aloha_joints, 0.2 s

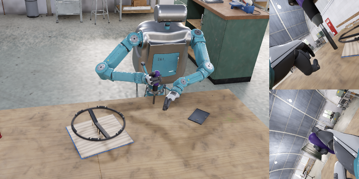R joints 43 52 -43 118 129 30 26, 588 -180 356, 47 79 40, 85 -52 4, 0, tips 67 95 78, 21 30 76, 5 28 63. L joints 73 -1 -76 67 8 -29 64, 634 -185 150, 39 -47 -79, -69 43 -59, 4, tips 18 -33 107, 18 -61 108, 6 -44 74. Torso joints 241. Base. Camera 1848 -733 1093, -82 25 -52, 26 97 5
[1.282, -0.022, -1.332, 1.176, 0.142, -0.512, 1.122, 0.04, 0.018, -0.033, 0.107, 0.018, -0.061, 0.108, 0.006, -0.044, 0.074, 0.759, 0.907, -0.757, 2.062, 2.255, 0.526, 0.457, 0.00, 0.067, 0.095, 0.078, 0.021, 0.030, 0.076, 0.005, 0.028, 0.063, 0.241, 0.000, 0.000, 0.000]

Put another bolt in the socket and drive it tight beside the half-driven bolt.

[1.310, -0.010, -1.330, 1.219, 0.163, -0.549, 1.115, 0.04, 0.018, -0.034, 0.107, 0.018, -0.060, 0.107, 0.006, -0.044, 0.074, 0.806, 0.936, -0.772, 2.095, 2.332, 0.548, 0.410, 0.00, 0.064, 0.095, 0.080, 0.022, 0.031, 0.066, 0.006, 0.033, 0.057, 0.230, 0.000, 0.000, 0.000]
